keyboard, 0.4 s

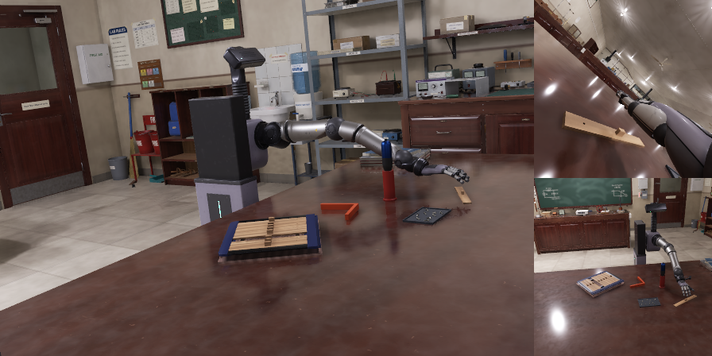R 595 504 1927, 46 84 -28, 55 -52 -65, 16, tips 58 74 73, 25 99 98, 4 105 104, -16 99 99. Base. Camera 526, -2 20 98, 99 11 0

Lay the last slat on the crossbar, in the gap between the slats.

> f2
